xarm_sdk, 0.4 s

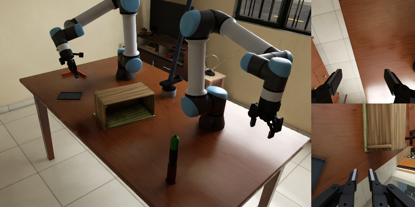R 538 -275 960, -5 65 -76, 20 75 63, 23. L 275 794 1021, -1 -1 -100, -21 -98 1, 84. Camera 1223 1163 1638, -60 -63 -49, -74 67 4
right.set_servo_cartesian([538.2, -275.4, 960.0, 140.3, -9.9, 172.8])
right.set_gripper_position(228)
left.set_servo_cartesian([274.7, 793.8, 1021.2, 179.6, 0.3, -12.0])
left.set_gripper_position(832)

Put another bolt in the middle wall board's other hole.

right.set_servo_cartesian([534.4, -317.2, 943.9, 142.0, -22.2, 149.7])
right.set_gripper_position(253)
left.set_servo_cartesian([274.9, 793.5, 1021.3, 179.9, 0.5, -12.0])
